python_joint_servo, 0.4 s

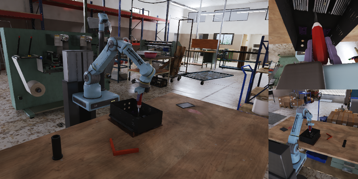R joints -5 39 0 85 -25 79 -30, 593 44 181, -20 -6 -98, 25 -97 1, 27. Torso joints 482. Base. Camera 1338 -778 559, -67 69 -28, 70 71 4
arm.servo_j([-0.093, 0.688, 0.006, 1.490, -0.437, 1.387, -0.529])
arm.gripper.move(0.027)
torso.move(0.482)
base.move(0.000, 0.000, 0.000)

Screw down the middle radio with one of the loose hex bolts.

arm.servo_j([-0.089, 0.692, 0.009, 1.495, -0.428, 1.373, -0.528])
arm.gripper.move(0.000)
